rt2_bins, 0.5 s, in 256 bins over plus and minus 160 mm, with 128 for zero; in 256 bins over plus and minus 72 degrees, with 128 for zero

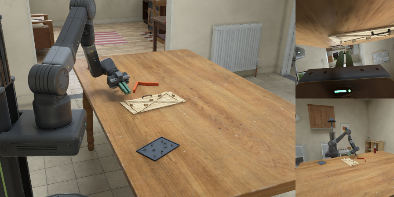R 345 332 826, 50 -79 -37, 86 51 7, 6. Base. Camera 396 -1154 1420, 3 92 -39, 100 -3 0

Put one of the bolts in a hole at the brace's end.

0 126 135 109 123 132 131 255 128 128 128
